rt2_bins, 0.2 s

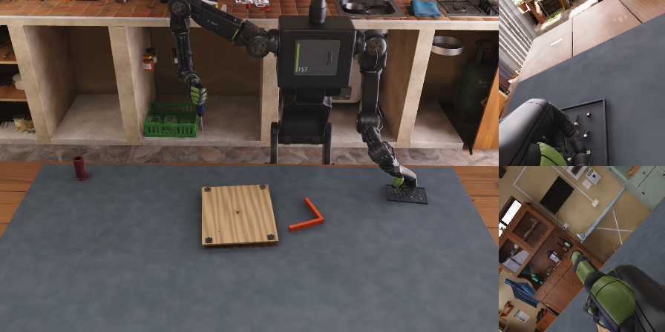R 180 -392 327, 50 86 0, 86 -50 0, 0, tips 65 95 80, 23 47 74, 5 45 74, -12 43 73, -29 45 71. L 394 335 10, 12 8 -99, 26 -97 -4, 0, tips 18 -39 106, 19 -52 108, 6 -43 70, -10 -41 62, -21 -40 56. Base. Camera 1916 -252 1201, -82 0 -57, 0 100 1

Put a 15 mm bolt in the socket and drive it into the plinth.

0 128 128 128 128 128 128 255 128 128 128 128 128 128 128 128 128 128 128 128 128 128 128 128 128 128 128 128 128 255 128 128 128 128 128 128 128 128 128 128 128 128 128 128 128 128 128 128
